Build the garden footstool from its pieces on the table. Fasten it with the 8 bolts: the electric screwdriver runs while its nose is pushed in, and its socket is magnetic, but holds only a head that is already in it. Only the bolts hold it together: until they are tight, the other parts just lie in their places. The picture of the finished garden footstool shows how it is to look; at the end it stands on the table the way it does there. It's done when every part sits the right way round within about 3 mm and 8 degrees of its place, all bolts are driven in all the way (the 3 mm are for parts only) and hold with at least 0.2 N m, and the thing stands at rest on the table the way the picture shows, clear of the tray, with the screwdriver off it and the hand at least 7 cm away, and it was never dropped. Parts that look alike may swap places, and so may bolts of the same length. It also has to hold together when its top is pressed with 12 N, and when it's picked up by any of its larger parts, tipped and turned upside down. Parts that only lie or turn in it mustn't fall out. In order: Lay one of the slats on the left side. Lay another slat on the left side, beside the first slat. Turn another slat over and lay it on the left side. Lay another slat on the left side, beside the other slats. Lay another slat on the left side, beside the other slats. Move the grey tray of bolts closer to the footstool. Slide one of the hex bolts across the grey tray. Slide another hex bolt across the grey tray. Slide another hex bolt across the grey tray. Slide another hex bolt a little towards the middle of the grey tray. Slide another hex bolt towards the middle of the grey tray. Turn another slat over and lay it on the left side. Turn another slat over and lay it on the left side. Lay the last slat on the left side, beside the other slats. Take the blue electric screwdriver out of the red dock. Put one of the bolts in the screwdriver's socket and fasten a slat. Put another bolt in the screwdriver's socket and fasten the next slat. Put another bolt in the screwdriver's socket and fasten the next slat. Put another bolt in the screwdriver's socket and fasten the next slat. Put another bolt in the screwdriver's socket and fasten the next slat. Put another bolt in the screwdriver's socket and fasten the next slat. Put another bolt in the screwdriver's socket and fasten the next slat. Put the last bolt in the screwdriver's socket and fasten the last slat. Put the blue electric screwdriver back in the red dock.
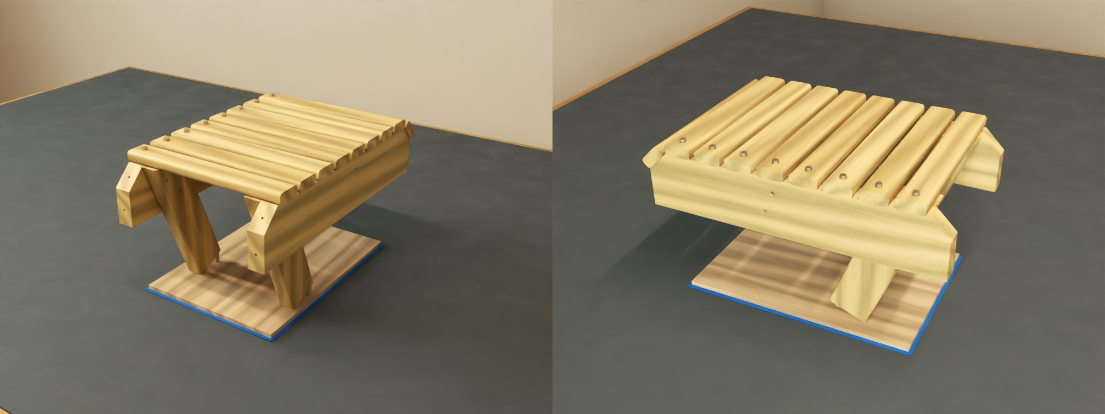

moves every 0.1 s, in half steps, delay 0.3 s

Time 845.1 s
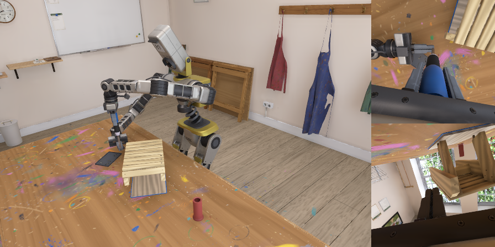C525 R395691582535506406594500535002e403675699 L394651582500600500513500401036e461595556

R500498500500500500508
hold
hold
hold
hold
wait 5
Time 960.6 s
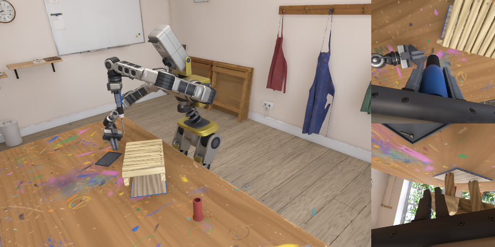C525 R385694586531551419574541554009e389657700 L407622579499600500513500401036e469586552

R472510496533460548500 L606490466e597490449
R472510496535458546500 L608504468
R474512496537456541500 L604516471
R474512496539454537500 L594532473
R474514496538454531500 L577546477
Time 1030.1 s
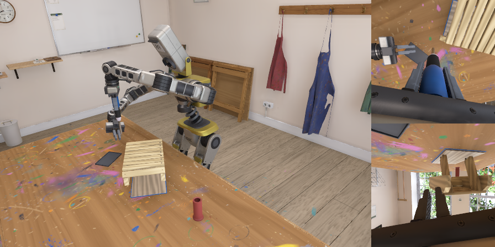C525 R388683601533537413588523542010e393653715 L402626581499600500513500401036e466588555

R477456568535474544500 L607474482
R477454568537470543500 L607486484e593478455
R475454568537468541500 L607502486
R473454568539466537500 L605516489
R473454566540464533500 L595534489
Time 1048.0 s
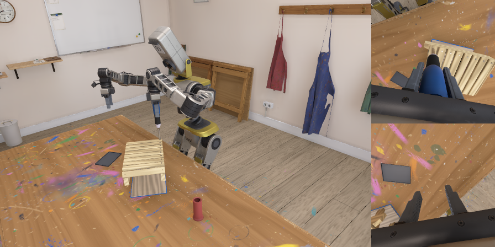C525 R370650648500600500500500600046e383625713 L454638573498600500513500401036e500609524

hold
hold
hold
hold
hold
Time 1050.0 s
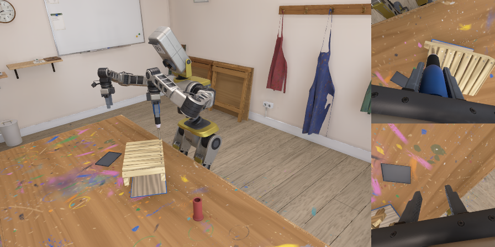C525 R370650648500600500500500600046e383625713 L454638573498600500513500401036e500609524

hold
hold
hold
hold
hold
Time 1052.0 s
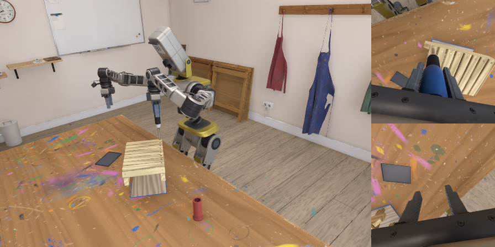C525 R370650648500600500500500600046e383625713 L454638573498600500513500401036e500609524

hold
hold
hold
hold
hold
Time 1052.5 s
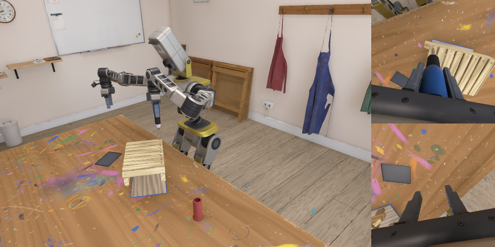C525 R370650648500600500500500600046e383625713 L454638573498600500513500401036e500609524

hold
hold
hold
hold
hold
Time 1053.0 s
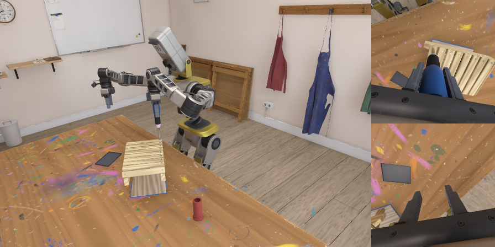C525 R370650648500600500500500600046e383625713 L454638573498600500513500401036e500609524

hold
hold
hold
hold
hold
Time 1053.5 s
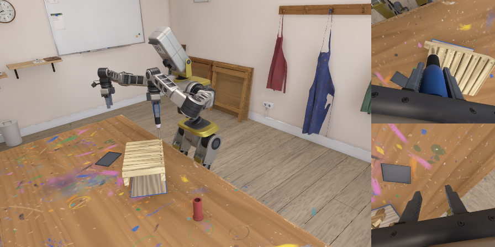C525 R370650648500600500500500600046e383625713 L454638573498600500513500401036e500609524

hold
hold
hold
hold
hold
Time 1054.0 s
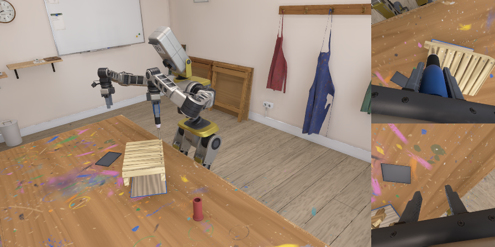C525 R370650648500600500500500600046e383625713 L454638573498600500513500401036e500609524

hold
hold
hold
hold
hold
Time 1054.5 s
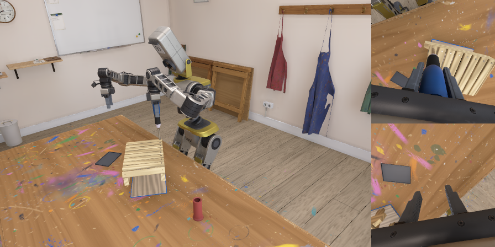C525 R370650648500600500500500600046e383625713 L454638573498600500513500401036e500609524

hold
hold
hold
hold
hold
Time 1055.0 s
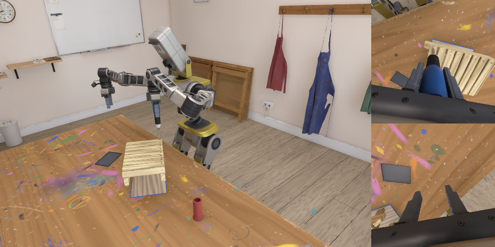C525 R370650648500600500500500600046e383625713 L454638573498600500513500401036e500609524

hold
hold
hold
hold
hold
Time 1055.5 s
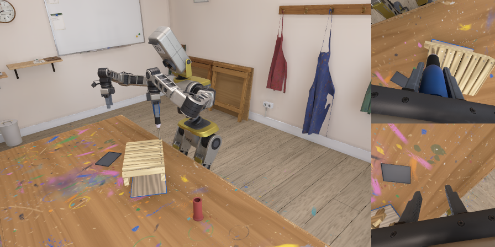C525 R370650648500600500500500600046e383625713 L454638573498600500513500401036e500609524

hold
hold
hold
hold
hold
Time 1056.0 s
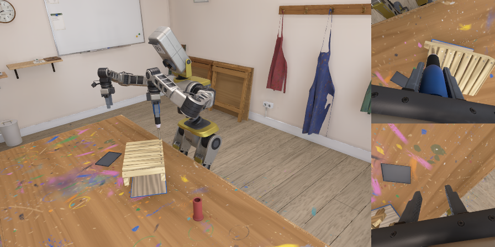C525 R370650648500600500500500600046e383625713 L454638573498600500513500401036e500609524

hold
hold
hold
hold
hold
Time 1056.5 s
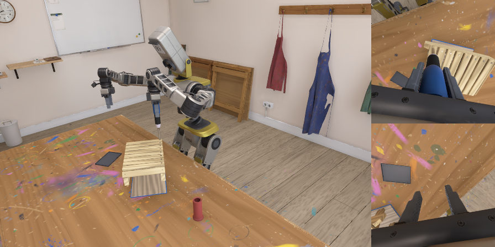C525 R370650648500600500500500600046e383625713 L454638573498600500513500401036e500609524

hold
hold
hold
hold
hold
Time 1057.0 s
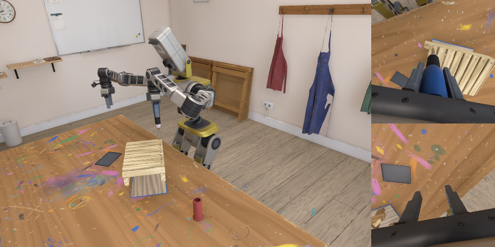C525 R370650648500600500500500600046e383625713 L454638573498600500513500401036e500609524

hold
hold
hold
hold
hold
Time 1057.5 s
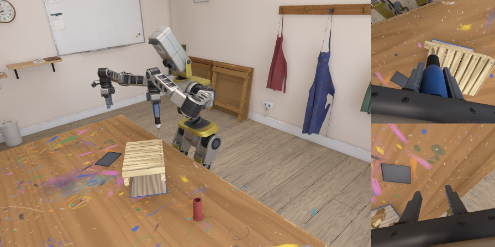C525 R370650648500600500500500600046e383625713 L454638573498600500513500401036e500609524

hold
hold
hold
hold
hold
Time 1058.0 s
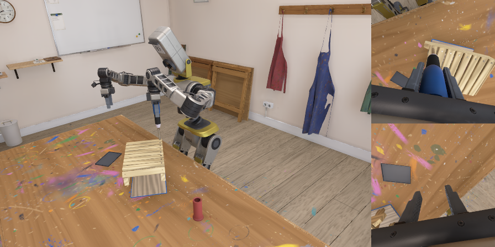C525 R370650648500600500500500600046e383625713 L454638573498600500513500401036e500609524

L500504500
L500498500e506488500
L500488500e510472501
L504478496e518462503
L516472467500488500500e552458498
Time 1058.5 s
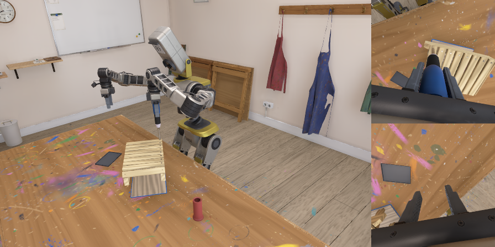C525 R370650648500600500500500600046e383625713 L454637573499600500513500401036e500609524

L530474436500474500500e588460496
L540484413500466500500e604478493
L544494407500464500500
L546502407500464500500
L546508409500464500500
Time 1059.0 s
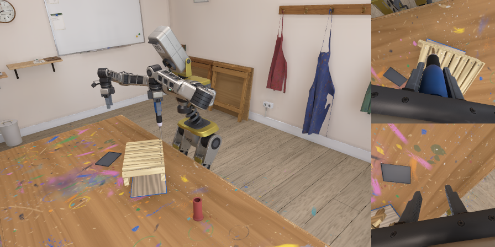C525 R369650648500600500500500600046e384624713 L458632564499600500525500403036e511600524

L546510409500464500500
L544510409498464498500
L544512409498464498500
L542514407498464500500
L539516405500464500500
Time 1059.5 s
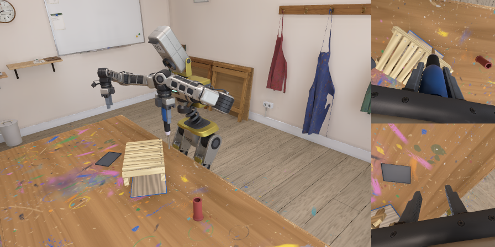C525 R370650648500600500500500600046e384624713 L470634539499600500556501417036e534606522

L537516405500464498500e535512510
L540514407498464498500
L542512409498464500500
L542514409498464500500
L542514409498464500500
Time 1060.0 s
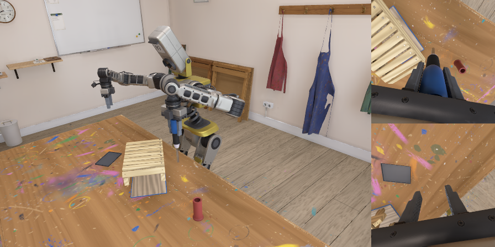C525 R369650648500600500500500600046e384624713 L481639514500600500580500440036e546612525

L542516411498464500500
L542520411498464500500
L540522413498466500500
L534520415498468500500
L527520430500474498500
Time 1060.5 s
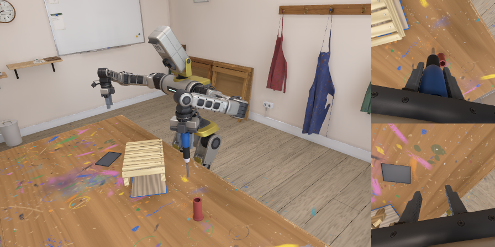C525 R369650648500600500500500600046e384624713 L493643490500600500595500470036e550614526

L518520449498480500500
L510518467498488500500
L505512484498494500500
L502506494
hold
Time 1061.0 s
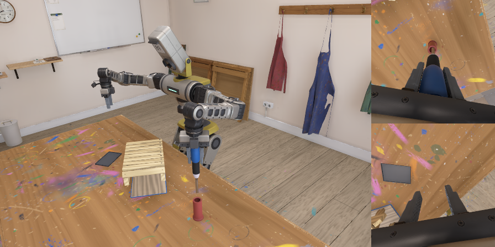C525 R369650648500600500500500600046e384624713 L501649472500600500600500494036e547615525

L498498500500500500500
hold
hold
hold
hold
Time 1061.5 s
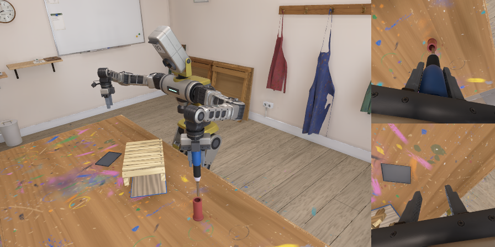C525 R370650648500600500500500600046e384624713 L502651471500600499600500496036e547616524

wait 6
L500500500
L500504500
L498510498
L496516498
L496522498
L496524498
L498532498
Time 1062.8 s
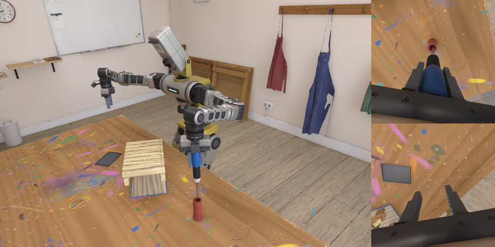C525 R370650648500600500500500600046e384624713 L501653470500600499600500496036e546616524

L500542500
L502552500
L502552500e508504503
L500550502
L500548502
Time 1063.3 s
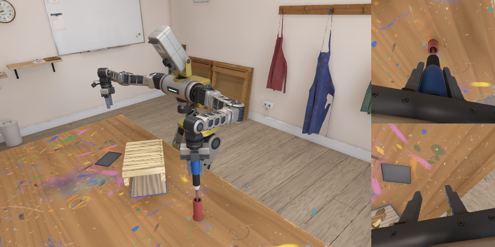C525 R369650648500600500500500600046e384624713 L500663470500600499600500496036e547618524

L500542502
L500532502
L500522502
L500512500
L500504500
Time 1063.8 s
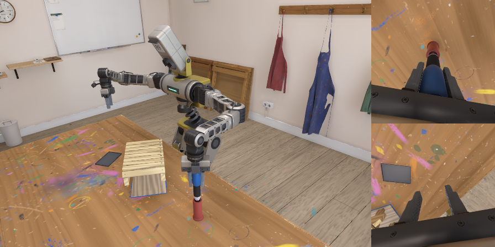C525 R369650648500600500500500600046e384623713 L501676470500600499600500496036e548620525

L500500500
hold
hold
L500498500
hold
L500500500500500500522
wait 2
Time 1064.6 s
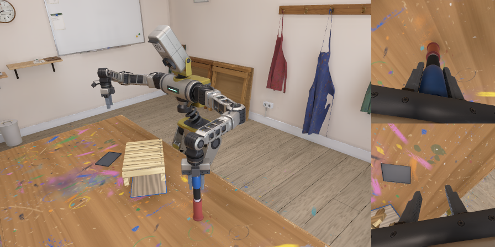C525 R369650648500600500500500600046e384623713 L500679470500600499600500496036e548621525

hold
hold
hold
L500496500
L500484500
L500466498
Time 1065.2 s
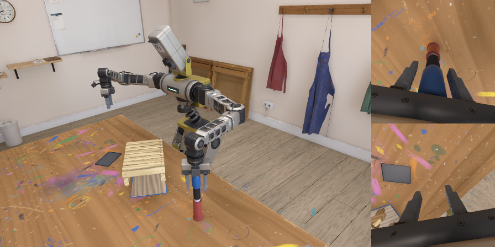C525 R369650648500600500500500600046e384623713 L500679470500600499600500496058e548621525

L502446500
L502430500
L500422500
L498424498
L498434498
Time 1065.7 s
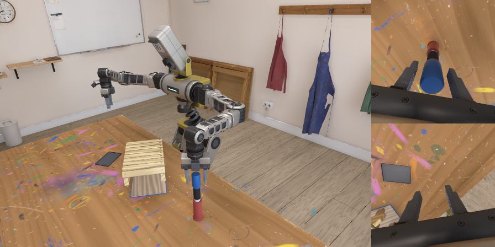C525 R369650648500600500500500600046e384623713 L501670470499600499600500496058e548620525

L498444498
L500460500
L500476500
L500490500
hold
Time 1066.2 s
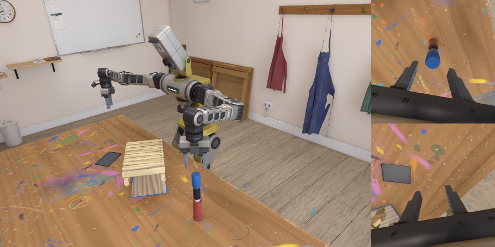C525 R369650648500600500500500600046e384623713 L500652470499600499600501496058e546616524

hold
hold
hold
hold
hold
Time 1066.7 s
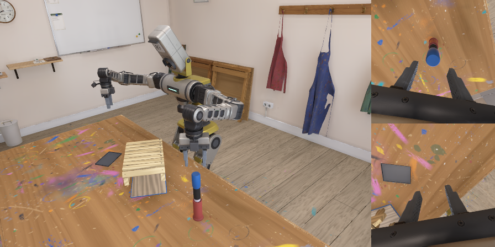C525 R369650648500600500500500600046e384623713 L500650470500600499600500496058e545615524

hold
hold
hold
hold
hold
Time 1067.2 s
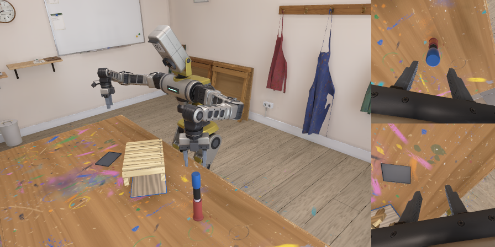C525 R369650648500600500500500600046e384623713 L500650470500600499600500496058e545615524

done
